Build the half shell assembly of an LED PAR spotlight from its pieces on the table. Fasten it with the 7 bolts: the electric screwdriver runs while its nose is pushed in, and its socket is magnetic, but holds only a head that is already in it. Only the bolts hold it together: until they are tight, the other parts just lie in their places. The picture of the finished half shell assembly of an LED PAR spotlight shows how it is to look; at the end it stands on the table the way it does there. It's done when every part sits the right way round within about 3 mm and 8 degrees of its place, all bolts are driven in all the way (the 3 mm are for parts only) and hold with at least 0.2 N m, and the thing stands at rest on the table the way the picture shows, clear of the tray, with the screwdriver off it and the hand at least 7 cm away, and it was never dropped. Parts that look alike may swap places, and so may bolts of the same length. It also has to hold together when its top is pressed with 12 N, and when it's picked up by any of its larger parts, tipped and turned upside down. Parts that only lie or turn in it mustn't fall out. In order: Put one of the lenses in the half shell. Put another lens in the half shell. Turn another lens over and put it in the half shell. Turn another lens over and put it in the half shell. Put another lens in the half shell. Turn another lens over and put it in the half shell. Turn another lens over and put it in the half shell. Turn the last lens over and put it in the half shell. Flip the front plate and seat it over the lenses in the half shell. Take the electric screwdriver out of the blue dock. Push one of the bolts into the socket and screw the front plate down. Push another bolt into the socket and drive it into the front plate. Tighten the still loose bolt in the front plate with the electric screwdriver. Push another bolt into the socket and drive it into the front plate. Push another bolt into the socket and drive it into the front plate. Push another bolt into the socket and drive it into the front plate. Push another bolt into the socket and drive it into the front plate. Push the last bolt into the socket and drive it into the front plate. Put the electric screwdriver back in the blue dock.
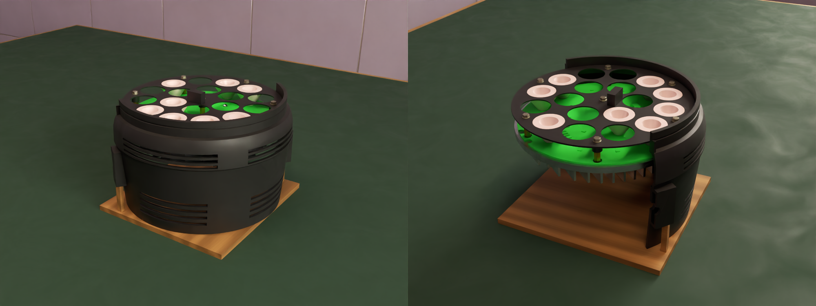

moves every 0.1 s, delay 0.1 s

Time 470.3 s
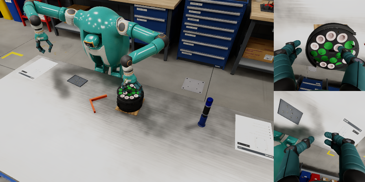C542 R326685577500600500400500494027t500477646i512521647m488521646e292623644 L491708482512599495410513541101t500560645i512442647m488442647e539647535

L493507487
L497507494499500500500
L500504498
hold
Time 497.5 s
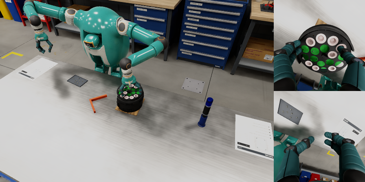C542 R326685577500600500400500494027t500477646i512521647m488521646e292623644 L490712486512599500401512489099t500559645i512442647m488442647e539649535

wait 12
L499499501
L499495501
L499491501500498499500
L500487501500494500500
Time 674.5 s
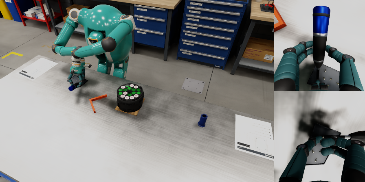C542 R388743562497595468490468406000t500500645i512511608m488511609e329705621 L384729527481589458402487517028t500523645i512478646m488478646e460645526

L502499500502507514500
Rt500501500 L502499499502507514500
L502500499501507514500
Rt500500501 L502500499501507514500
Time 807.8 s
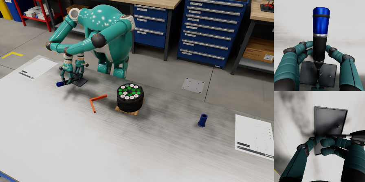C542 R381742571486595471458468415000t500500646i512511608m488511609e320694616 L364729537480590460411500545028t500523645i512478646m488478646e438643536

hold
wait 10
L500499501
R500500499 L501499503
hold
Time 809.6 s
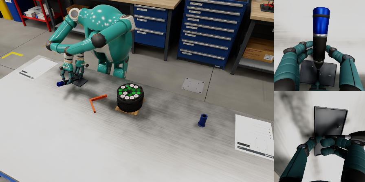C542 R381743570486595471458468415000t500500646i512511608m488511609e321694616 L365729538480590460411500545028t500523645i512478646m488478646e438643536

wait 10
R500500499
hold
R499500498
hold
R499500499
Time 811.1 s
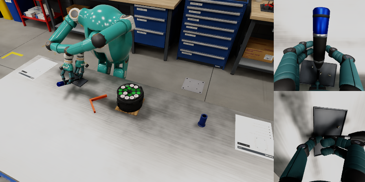C542 R380743570486595471458468415000t500500646i512511608m488511609e320694616 L365729538480590460411500545028t500523645i512478646m488478646e438643536

R499500499
hold
R500500499
Rt500501499 L500499501
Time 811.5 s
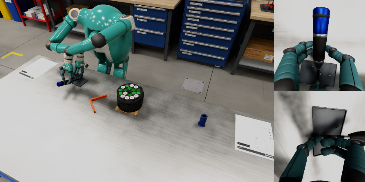C542 R380743569486595471458468415000t500499646i512511608m488511609e320694616 L365729538480590460411500545028t500523645i512478646m488478646e438643536

hold
hold
hold
R500499500
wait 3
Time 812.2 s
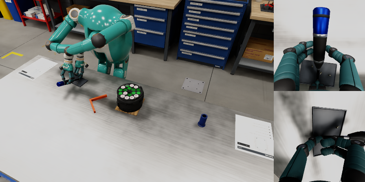C542 R380743569486595471458468415000t500500646i512511608m488511609e320694616 L364729538480590460411500545028t500523645i512478646m488478646e438643536

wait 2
Re518534525
Rt500501500
R499502502
R499500498 L501499500501503504500
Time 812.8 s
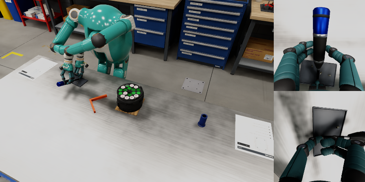C542 R380742569486595471458468415000t500501645i512511608m488511609e325702622 L364729538480590460411500545028t500523645i512478646m488478646e438643536

L501500499504506509500
Rt500499500 L502500498506507512500
L503499498507507513500
Rt500498501 L502499499506507513500
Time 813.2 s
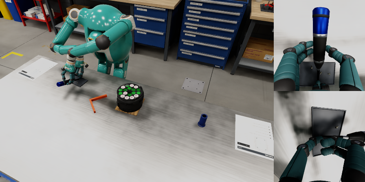C542 R380743569486595471458468415000t500501645i512511608m488511609e325702622 L365729537463588470417482552028t500523645i512478646m488478646e449645530

L502499499506507513500
L502499499506507512500
L502500499506507512500
L501500499506507513500
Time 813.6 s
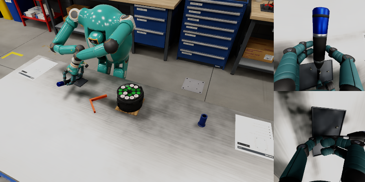C542 R380743569486595471458468415000t500500645i512511608m488511609e325702622 L365729537444581482427463558028t500523645i512478646m488478646e461650526

L502500499506507513500
L502500499506508512500
R499501499t500498501 L502501499506508512500
L501501499504505509500
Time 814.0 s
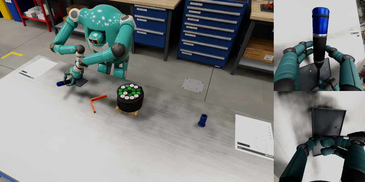C542 R380743569486595471458468415000t500500645i512511608m488511609e325702622 L365729537429570496442446561028t500523645i512478646m488478646e472656524

R499501500
hold
hold
hold
hold
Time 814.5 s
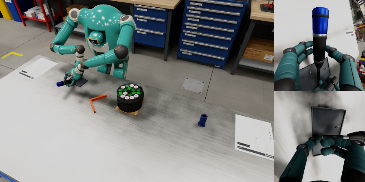C542 R380743569486595471458468415000t500500645i512511608m488511609e325702622 L365730537427568498445443561028t500523645i512477646m488478646e474657524

hold
hold
hold
hold
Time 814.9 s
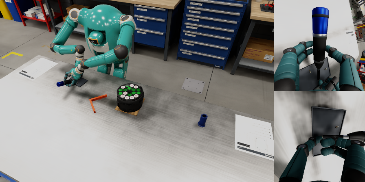C542 R380743569486595471458468415000t500500645i512511608m488511609e325702622 L365730537427568498445443561028t500523645i512477646m488478646e474657524

Rt500498502
hold
hold
R500500500
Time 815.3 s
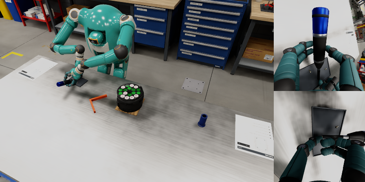C542 R380742569486595471458468415000t500500646i512511608m488511609e325702622 L365730537427568498445443561028t500523645i512477646m488478646e474657524

R501499500t500498501
R502496503 L500498500
R503493506 L499496498
R504492510t500500499 L498494496499499498500
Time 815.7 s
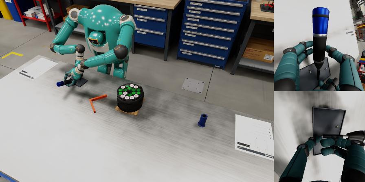C542 R381741570486595471458468415000t500499647i512511608m488511609e325702622 L365729537427568498445443561028t500523645i512478646m488478646e474657524

R504493514t500501499e498499500 L498494496497496494500e486483500
R504495515e495495498 L496494497494494489500
R502496513e494493497 L495493497492492485500
R501497509 L495493495491490482500
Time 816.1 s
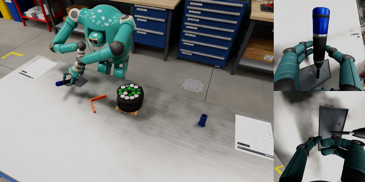C542 R382738576486594471458467415000t500499646i512511608m488511609e324701621 L364727535438578487433456560028t500523645i512478646m488478646e464648525

R501499504500500500500 L495494496491489481500
L495493496491489481500
L495493496490489481500
L496495497491491484500
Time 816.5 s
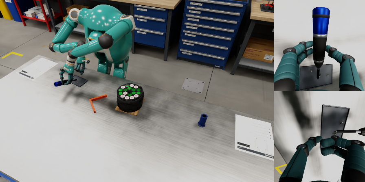C542 R382738577486594471458467415000t500500646i512511608m488511609e324701621 L362725532466588468415486551028t500523645i512478646m488478646e446639532

L497496499494493488500
L498497499496495492500
hold
hold
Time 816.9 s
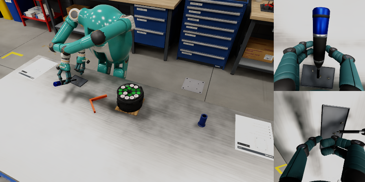C542 R382738577486594471458467415000t500500646i512511608m488511609e324701621 L361724532480589460411500545028t500523645i512478646m488478646e438638537

hold
hold
R500500501
hold
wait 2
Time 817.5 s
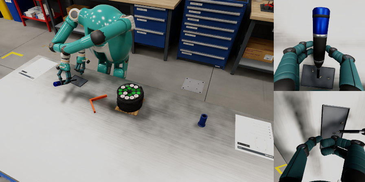C542 R382738577486595471458467415000t500500646i512511608m488511609e324701621 L361724532480589460411500545028t500523645i512478646m488478646e438638537

hold
hold
hold
hold
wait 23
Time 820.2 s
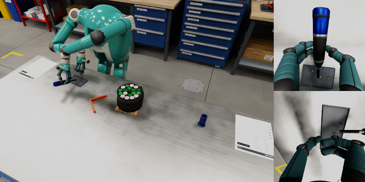C542 R382738577486595471458467415000t500500646i512511608m488511609e324701621 L361724532480589460411500545028t500523645i512478646m488478646e438638537

hold
hold
hold
hold
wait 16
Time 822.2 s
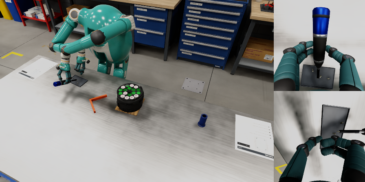C542 R382738577486595471458467415000t500500646i512511608m488511609e324701621 L361724532480589460411500545028t500523645i512478646m488478646e438638537

hold
hold
hold
hold
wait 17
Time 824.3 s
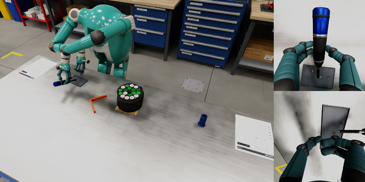C542 R382738577486595471458467415000t500500646i512511608m488511609e324701621 L361724532480589460411500545028t500523645i512478646m488478646e438638537

hold
L501497500
L503495500501500499500
L509495500503500498500
L518497501506500498500
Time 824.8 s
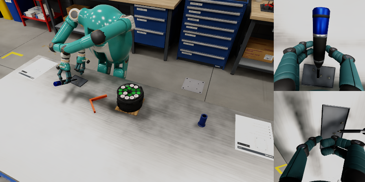C542 R382738577486595471458467415000t500500646i512511608m488511609e324701621 L363723532481590462411500545028t500523645i512478646m488478646e439637536

L530502500509500496500
L540507501511500494500
L547512501513500493500i500519493
L549514501514500493500e535503485
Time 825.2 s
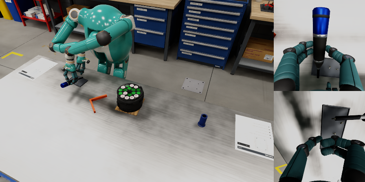C542 R382738577486595471458467415000t500500646i512511608m488511609e324701621 L377726532486596474411500545028t500523645i512478646m488478646e448637531

L549515501514500492500
L546514501513500493500
L540515501512500494500
L530515501509500495500
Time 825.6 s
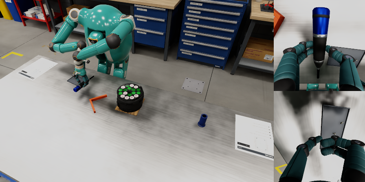C542 R382738577486595471458467415000t500500646i512511608m488511609e323701622 L399733533497600495411499545028t500523645i512478646m488478646e466640525

L518514501506500497500
L509513500
L503509500
L500506500500500499500
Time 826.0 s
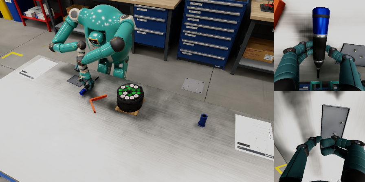C542 R382738577486595471458467415000t500500646i512511608m488511609e323701622 L404739534500600501411499545028t500523645i512478646m488478646e469644524

R500500500
hold
L500499500
hold
hold
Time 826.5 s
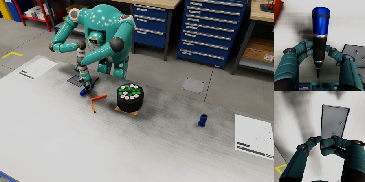C542 R382738577486594471458467415000t500500646i512511608m488511609e324701622 L404740534500600501411500545028t500523645i512478646m488478646e468645524

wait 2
L500499500
L500500500
L500501500
L500502500
hold
L500501500
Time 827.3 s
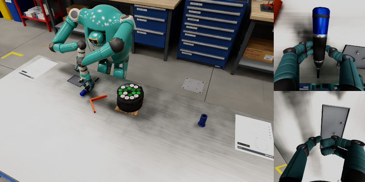C542 R382738577486595471458467415000t500500646i512511608m488511609e323701622 L404741534500600501411500545028t500523645i512478646m488478646e468645524

L500501500
L500502500
L500499500
hold
hold
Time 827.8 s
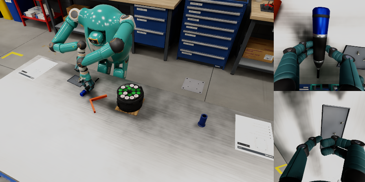C542 R382738577486595471458467415000t500500646i512511608m488511609e324701622 L404742534500600501411500545028t500523645i512478646m488478646e468646524

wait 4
Lt500477491m500520492
L500500500t500489496i500509497m500510497
Lt500501500i500500501m500500501
Lt500501500i500498500m500498500
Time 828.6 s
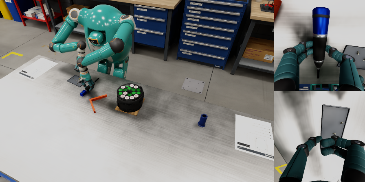C542 R382738577486594471458467415000t500500646i512511608m488511609e323701622 L404742534500600501411500545029t500524645i512477646m488478646e468646524

Lt500502500i500497500m500497500
Lt500503500i500497500m500497500
Lt500505500i500496500m500496500
Lt500504500i500497500
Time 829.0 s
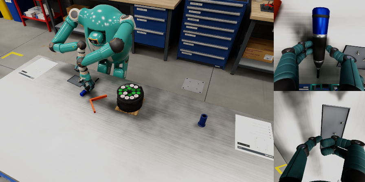C542 R382738577486595471458467415000t500500646i512511608m488511609e323701622 L404742534500600501411500545037t500528646i512473646m488474647e468646524

Lt500502500
hold
hold
hold
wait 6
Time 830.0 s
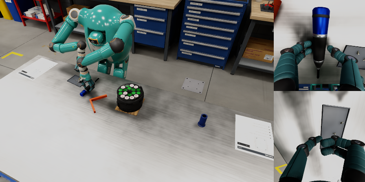C542 R382738577486594471458467415000t500500646i512511608m488511609e324701622 L404742534500600501411500545041t500530646i512471646m488471647e468646524

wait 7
L500501501
L500502502499499501500
hold
hold
L501500500
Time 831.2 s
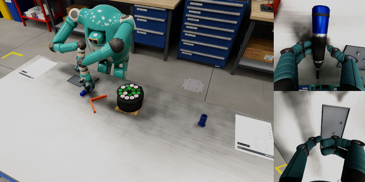C542 R382738577486594471458467415000t500500646i512511608m488511609e324701622 L404742534500600500410500545041t500530646i512471646m488471647e468646524

hold
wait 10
Lt500495500i500504500m500505500
hold
Lt500495500i500504500m500505500
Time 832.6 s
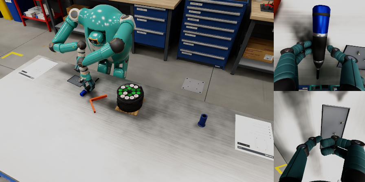C542 R382738577486594471458467415000t500500646i512511608m488511609e323701622 L404742534500600500410500545037t500528646i512473646m488474647e468646524

Lt500495500i500504500m500505500
Lt500499500i500504500m500501500
Lt500498499i500500501m500502499
Lt500489496i500507498m500509497
Lt500479492i500514495m500516495
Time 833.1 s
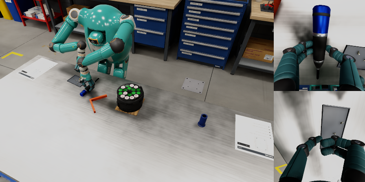C542 R382738577486595471458467415000t500500646i512511608m488511609e324701622 L405742534500600500410500545031t500524645i512476647m488476647e469646524

Lt500474489i500519493m500521493
hold
Li500519494
hold
hold
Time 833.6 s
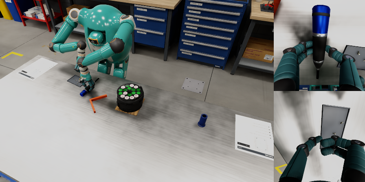C542 R382738577486594471458467415000t500500646i512511608m488511609e323701622 L404742534500600500410500545028t500522645i512477646m488477646e468646524

Li500519493
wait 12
Lt500476490
hold
hold
hold
hold
hold
hold
L500497500
L500493500
L501486501500498500500
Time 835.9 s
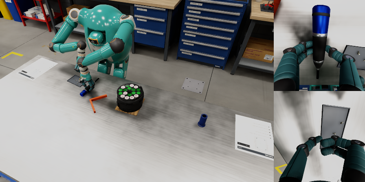C542 R382738577486595471458467415000t500500646i512511608m488511609e324701622 L405742534500600500410500545028t500523645i512477646m488477646e469646524

L506478502503493499500
L513473503506486498500
L521473504510478496500
L527474506513472494500
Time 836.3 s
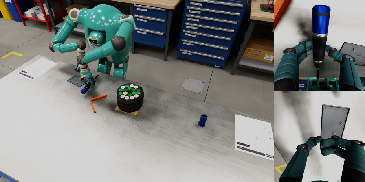C542 R382738577486594471458467415000t500500646i512511608m488511609e323701622 L408733535501600506405499531028t500523645i512477646m488477647e476640523

L530475507515467493500
L531477507516465491500i500520493
L530479508516465490500e531492502
L528480508516465490500
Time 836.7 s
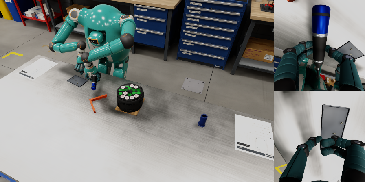C542 R382738577486594471458467415000t500500646i512511608m488511609e323701622 L421723539503596529402509483028t500523645i512477646m488477647e490636524

L526480508517465489500
L525481508518466488500
L523480508517467488500
L522479507517467488500e531492509
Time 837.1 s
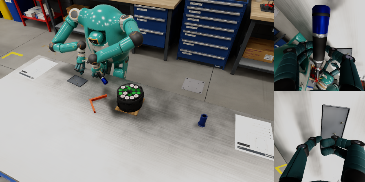C542 R382738577486595471458467415000t500500646i512511608m488511609e323701622 L432714543496585552426533442028t500523645i512477646m488477647e504635526

L520479505518467488500
L518478503519467487500
L518478502520468487500
L517479500520468487500
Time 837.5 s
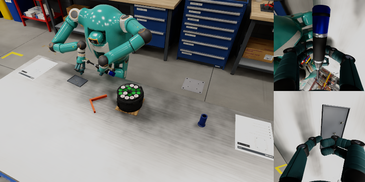C542 R382738577486595471458467415000t500500646i512511608m488511609e323701622 L440705546480571568468561427028t500523645i512477646m488477646e517632531

L515479499521469487500
L514479497522469487500
L514480493522470488500
L515481490523470488500e524493518
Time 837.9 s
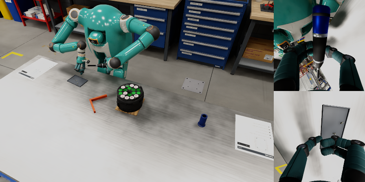C542 R382738577486594471458467415000t500500646i512511608m488511609e323701622 L446696545458554573513583446028t500523645i512477646m488478646e529630539

L515481488523470489500
L515481486524471490500
L517481484525471491500
L519483482526471492500
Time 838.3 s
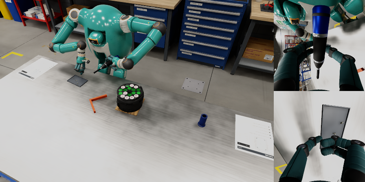C542 R382738577486594471458467415000t500500646i512511608m488511609e323701621 L452687539434537565542590491028t500523645i512478646m488478646e539628548

L521485479526472493500
L523485476527472494500
L525486473527472496500
L529487471527471497500
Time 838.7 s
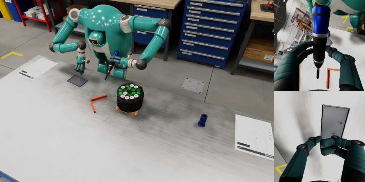C542 R382738577486595471458467415000t500500646i512511608m488511609e323701621 L461680529413523543543578545028t500523645i512478646m488478646e547626558

L533488471527472499500
L537488470528472501500
L540490469527472503500
L543491469526472505500
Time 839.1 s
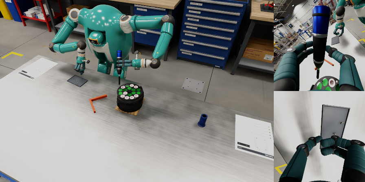C542 R382738577486595471458467415000t500500646i512511608m488511609e323701621 L476675516401512510515550585028t500523645i512478646m488478646e553624568

L545493471524473507500
L546496473522474509500
L545499476520476510500i500519492e506499513
L538503480516481509500
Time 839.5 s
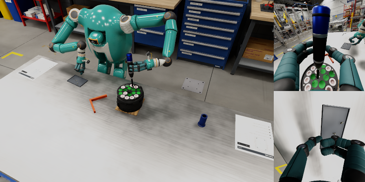C542 R382738577486595471458467415000t500500646i512511608m488511609e323701622 L496673503404503474474517595028t500523645i512478646m488478646e556623576

L528507485511486507500
L517512491507491504500i500519493
L507508496
L501505500
